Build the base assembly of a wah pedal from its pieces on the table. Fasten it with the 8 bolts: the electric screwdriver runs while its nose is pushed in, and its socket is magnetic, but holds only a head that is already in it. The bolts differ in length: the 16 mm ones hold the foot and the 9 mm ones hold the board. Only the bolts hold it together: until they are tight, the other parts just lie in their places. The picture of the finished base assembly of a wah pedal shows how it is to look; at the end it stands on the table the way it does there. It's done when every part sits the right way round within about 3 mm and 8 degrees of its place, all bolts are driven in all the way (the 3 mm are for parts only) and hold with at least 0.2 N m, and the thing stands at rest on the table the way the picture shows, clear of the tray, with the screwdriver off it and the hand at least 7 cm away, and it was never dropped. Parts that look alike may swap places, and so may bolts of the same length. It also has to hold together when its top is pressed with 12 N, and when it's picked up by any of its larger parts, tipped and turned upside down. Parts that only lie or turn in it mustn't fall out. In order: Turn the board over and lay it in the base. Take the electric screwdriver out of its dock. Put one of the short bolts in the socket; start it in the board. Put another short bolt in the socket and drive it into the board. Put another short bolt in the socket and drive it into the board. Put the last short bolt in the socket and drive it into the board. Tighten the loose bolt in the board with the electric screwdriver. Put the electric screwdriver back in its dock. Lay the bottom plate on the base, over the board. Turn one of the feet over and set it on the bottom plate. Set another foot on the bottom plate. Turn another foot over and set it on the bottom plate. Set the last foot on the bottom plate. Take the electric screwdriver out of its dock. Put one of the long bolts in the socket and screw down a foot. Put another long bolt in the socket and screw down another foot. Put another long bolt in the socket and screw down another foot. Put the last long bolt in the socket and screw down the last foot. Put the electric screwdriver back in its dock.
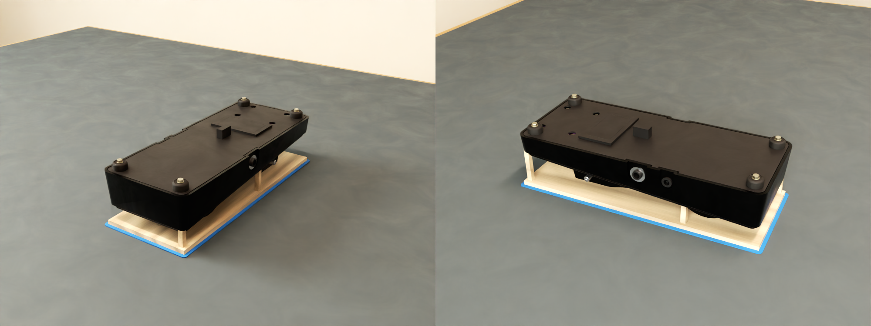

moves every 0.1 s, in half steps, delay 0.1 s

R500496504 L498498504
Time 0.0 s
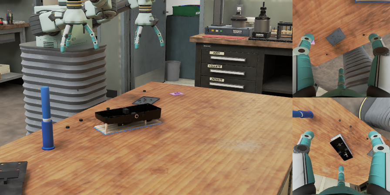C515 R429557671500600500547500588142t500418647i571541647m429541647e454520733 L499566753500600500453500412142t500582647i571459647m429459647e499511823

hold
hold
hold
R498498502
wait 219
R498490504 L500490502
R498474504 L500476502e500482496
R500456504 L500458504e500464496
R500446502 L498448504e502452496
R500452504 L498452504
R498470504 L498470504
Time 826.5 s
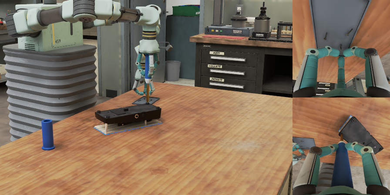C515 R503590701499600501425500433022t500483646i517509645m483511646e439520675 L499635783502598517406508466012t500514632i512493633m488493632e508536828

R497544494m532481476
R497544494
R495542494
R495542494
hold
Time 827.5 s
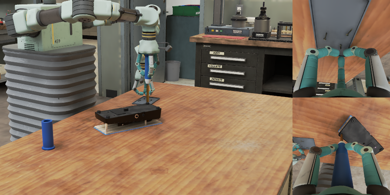C515 R503591701499600501425500433022t500483645i517509645m482511646e439521674 L499635782502598517406508466012t500514632i512493633m488493632e508536828

hold
R494540496
hold
hold
R494540496
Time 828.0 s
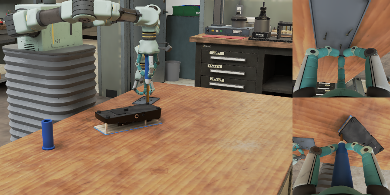C515 R503591701499600501425500433022t500483645i517509645m482511646e439521674 L499635782502598517406508466012t500514632i512493633m488493632e508536828

hold
R494540496
R494542496
hold
R494540496
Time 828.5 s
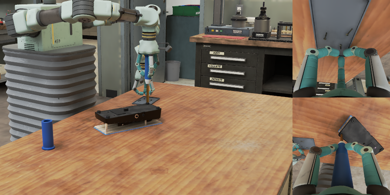C515 R503591701499600501425500433022t500483645i517509645m482511646e439521674 L499635783502598517406508466012t500514632i512493633m488493632e508536828

hold
hold
R494540496
hold
R494542496
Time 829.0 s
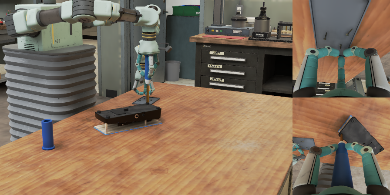C515 R503591701499600501425500433022t500483645i517509645m482511646e439521674 L499635783502598517406508466012t500514632i512493633m488493632e508536828

hold
hold
R494540496
hold
hold
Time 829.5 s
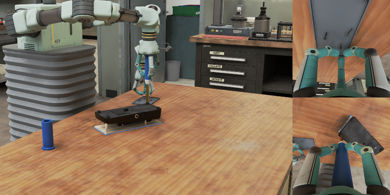C515 R503591701499600501425500433022t500483645i517509645m482510646e439521674 L499635783502598517406508466012t500514632i512493633m488493632e508536828

R494542496
hold
hold
R494540496
hold
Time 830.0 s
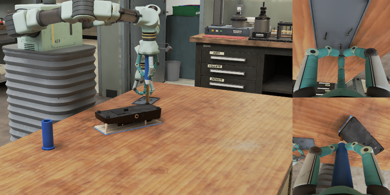C515 R503591701499600501425500433022t500483645i517509645m482510646e439521674 L499635783502598517406508466012t500514632i512493633m488493632e508536828

hold
R494542496
hold
hold
hold
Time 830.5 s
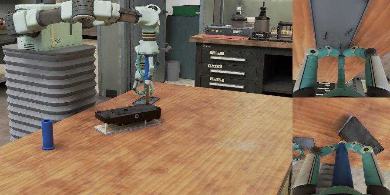C515 R503591701499600501426500433022t500483645i518509645m483511646e439521674 L499635783502598517406508466012t500514632i512493633m488493632e508536828

hold
hold
hold
hold
Re505512506
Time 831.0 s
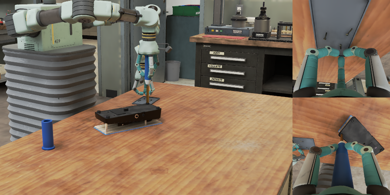C515 R503591701499600502425500433022t500483645i518509645m483511646e439521674 L499635783502598517406508466012t500514632i512493633m488493632e508536828

hold
hold
hold
hold
hold
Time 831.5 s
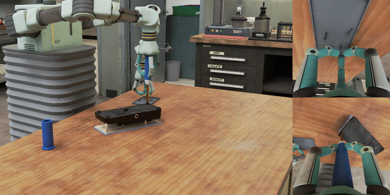C515 R503591701499600502425500433022t500483645i518509645m483511646e439520675 L499635783502598517406508466012t500514632i512493633m488493632e508536828

R496536496
R496526498
R496514500
R496502500
R498492502
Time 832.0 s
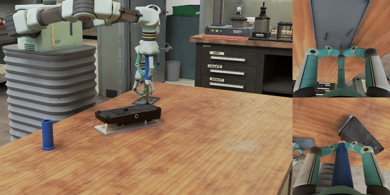C515 R503591701498600501426500433022t500483646i518509645m483511646e439519675 L499636782502598517406508466012t500514632i512493633m488493632e508536828

R496486502
R496478500
R494474499
R496464498
R496458500i468483477
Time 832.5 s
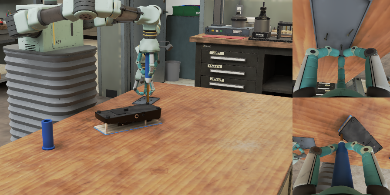C515 R503587701498600501425499433023t500483646i518509646m483511646e438516676 L499636782502598517406508466012t500514632i512493633m488493632e508536828

R496464500
R496474502
R496488500
hold
hold
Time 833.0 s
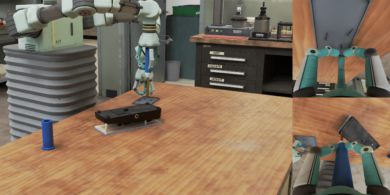C515 R503583701498600501426499433022t500483646i518509646m483511646e438514676 L499636782502598517406508466012t500514632i512493633m488493632e508536828

R496496500
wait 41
Ri467484476
hold
hold
hold
hold
hold
hold
hold
hold
hold
hold
hold
hold
hold
Ri467483476
hold
hold
hold
hold
hold
hold
hold
hold
hold
hold
hold
hold
L498502500
L498506500
L496510502e500518502
L496512502
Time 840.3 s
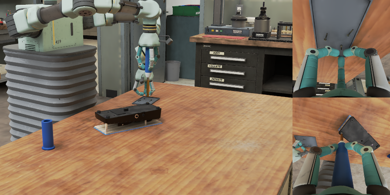C515 R503583701498600501426499433022t500483646i518509646m483511646e438514676 L499636782502598517406508466012t500514632i512493633m488493632e508537828

L498512502498502498500
L500510502e500520504
L498508502
L496508502e498524506
L498506500
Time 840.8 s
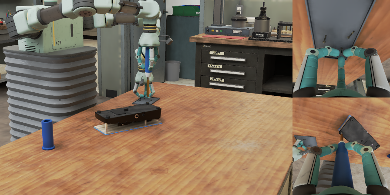C515 R503583701498600501426499433022t500483646i518509646m483511646e438514677 L499639783503599517406509467012t500514632i512493633m488493632e508541830

L498506500e498522504
L498504498
L496504500
L496506500
R496496500 L498496500
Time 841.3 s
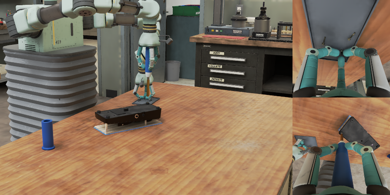C515 R503583701498600501426499433022t500483646i518509646m483511646e438514676 L499641783503599517406509467012t500514632i512493633m488493632e508544830

L498496500
Lt500501501
hold
hold
hold
hold
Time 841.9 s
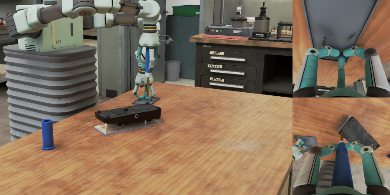C515 R503583701498600501426499433022t500483646i518509646m483511646e438514677 L499641783503599517406509467012t500514632i512493633m488493632e508544830

hold
Lt500495500i496502500m504502500
hold
L498498502502500500500t500495500i496503500m504502500
Rt500524486 Lt500495500i496503500m504503500
Lt500495500i496503500m504503500
Li498501500m504503500
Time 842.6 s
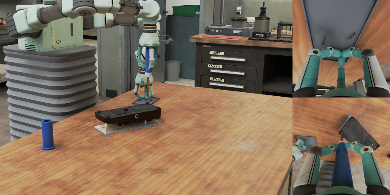C515 R503583701498600501425499433023t500483646i518509646m483511646e438514677 L499641783503598517406509467001t500508633i507496633m492495633e508544830

Lt500497497i495503496m505503496
Lt500497496m505503495
Lt500494496i492505494m507504494
L496494498t500495497i494504496m506503496
L496490498
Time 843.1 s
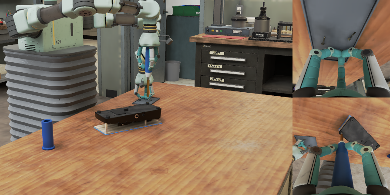C515 R503583701498600501425499433023t500483646i518509646m483511646e438514677 L499641783503598517406509467000t500507633i507496633m493496633e508544830

L498482498
L498476500
L498470500
L496470502
L496478500
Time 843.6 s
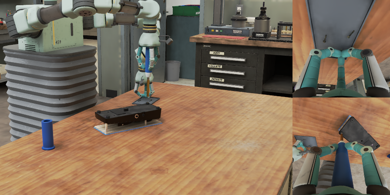C515 R503583701498600501426499433023t500483646i518509646m483511646e438514677 L499637783503598517406509467000t500507633i507496633m493496633e507541831

hold
hold
L498496500
hold
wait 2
Rm532481477
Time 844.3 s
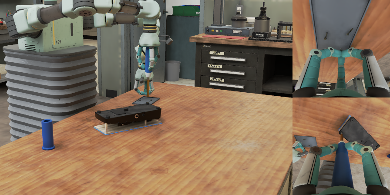C515 R503583701498600501426499433023t500483646i518509646m483511646e438514677 L499635783503598517406509467000t500507633i507496633m493496633e507540831

hold
R494492499500502500500 L496494498498500500500
R492486499500506500500 L495490492494500501500
R488480501502516498500 L492482477486500503500
R482474500504528498500 L489474461475502506500
R476474502508542499500 L483468436459502509500
R468476503510558499500 L479468414445502513500
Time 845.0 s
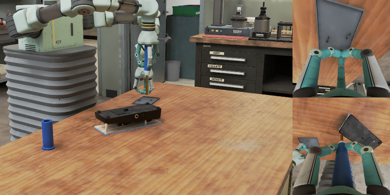C515 R501580701499600503417501445023t500483646i518509646m483511646e436512674 L498632776500600505406501467000t500507633i507496633m493496633e506540835

R463480505514570501500 L474470398435502515500
R459482505514576501500 L475472390428502516500
R459484505516578503500 L473472385426504516500
R457486504516578505500 L474472383424504516500
R457486504517580507500 L474472383424502516500e492550505
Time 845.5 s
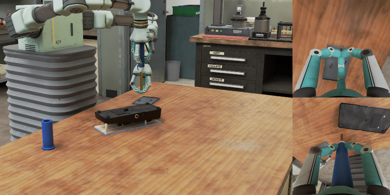C515 R494577703502599513400503496023t500483646i518509646m483511646e429510664 L493626752488589456406475475000t500507633i507496633m493496633e503548843

R457486504517580509500 L472474383422502516500
R459486505517576509500 L471476385426502516500
R461488505515572511500 L471480389431502514500
R465492505515566511500 L476484398439500511500
R469496505513558511500 L480490408449498508500
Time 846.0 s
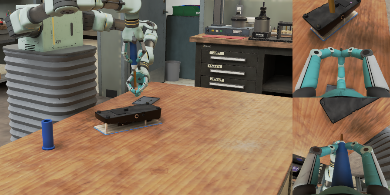C515 R486575704505597522414493550023t500483646i518509646m483511646e422511655 L487620727479553418410456495000t500507633i507496633m493496633e502561839

R476502504511544509500 L482494426461498505500
R482504504507530507500 L482498448478500504500
R488502503506518504500 L486498471488500501500
R492500503 L491498485
hold
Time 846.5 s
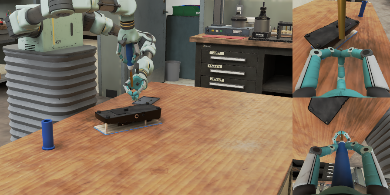C515 R483576705506596527428486568023t500483646i518508646m483511646e419513652 L485620716478538410411454503000t500507633i507496633m493496633e499574835

hold
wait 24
Rm532481476
R498504498
R500520496
R502534496
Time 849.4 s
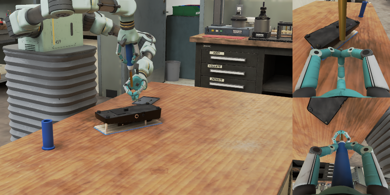C515 R483577705506596527428486568023t500483646i518508646m483511646e420514652 L485620716478537410411454503000t500507633i507496633m493496633e499574835

R502534500
R500524504
hold
hold
hold
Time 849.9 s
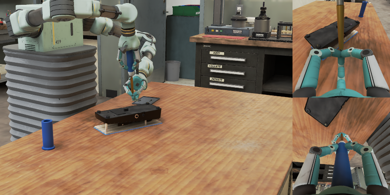C515 R483583705506596527428485568023t500483646i518508646m483511646e421517652 L485620716478537410411454503000t500507633i507496633m493496633e499574835

hold
Ri467483475 L496496500
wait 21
R496498500
R496500500
R496504502
R496506502
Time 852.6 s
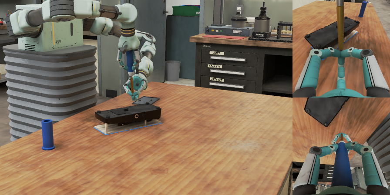C515 R483584705506596527428486568023t500483646i518508646m483511646e421518652 L485620716478537410411454503000t500507633i507496633m493496633e499574835

R496506502
R498504500 Lt500495497i493504495m507504495
Lt500494497
R498498500 L496492498i493505495
Rt501524486 Lm508505494
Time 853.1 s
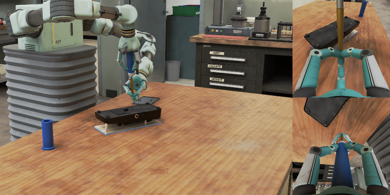C515 R484584705506596527428485568022t500483646i518508646m483511646e421518652 L485620716478538410411454503000t500506633i506495634m493495634e499574835

R496496502t501524486 L496492498500500500500
Rt501524486 Lt500496497i494505495m507505495
R494498503t501524486
R494498501t501524486
R492498499t501524486
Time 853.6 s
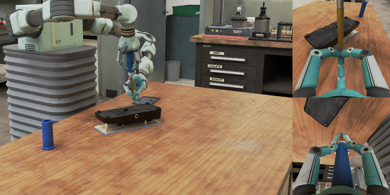C515 R483584706506596527428486568022t500483646i518508645m483511646e421518652 L485620716478538410411454503000t500506634i506495634m493495634e499574835

R494498498t501524486
R496498496500500500500t501524486
R498498496t501524486
R500498498t501524486 L496496500
R502498500t501524486
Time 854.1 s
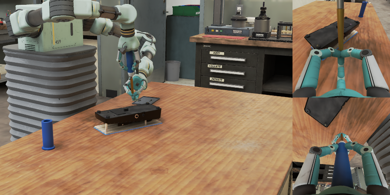C515 R483584705506596527428486568022t500483646i518508646m483511646e421518651 L485620715478537410411454503000t500506634i506495634m493495634e499574835

R500496504t501524486
R498496506t501524486
R494496505t501524486 Lm506504495
R492496503t501524486i466484475
R492496499t501524486
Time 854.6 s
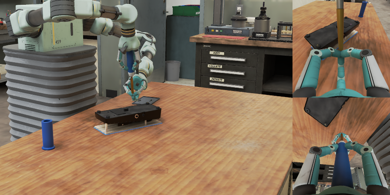C515 R483584706506596526428486568022t500483646i518508646m483511646e421518652 L485620716478537410411454503000t500506634i506495634m493495634e499574835

R492498497t501524486
R495498494t501524486
R497500494t501524486
R501500494t501524486
R502498498500496500500t501524486
